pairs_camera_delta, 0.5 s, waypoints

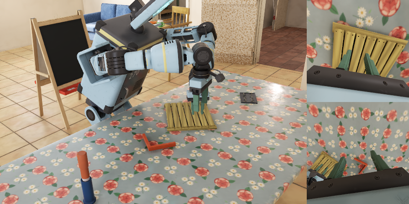R 187 9 1194, 5 90 44, -52 40 -75, 70. L 233 52 1595, 4 91 41, -100 5 0, 37. Base. Camera 810, -4 -90 -43

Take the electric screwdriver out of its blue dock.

R: position x=-37 y=+21 z=-62 rotation rx=+1.0 ry=+36.0 rz=+18.3 | L: position x=+0 y=+0 z=+1 rotation rx=-0.1 ry=+0.2 rz=+0.1 | base forward=+0 left=+0 turn_left=+0.0
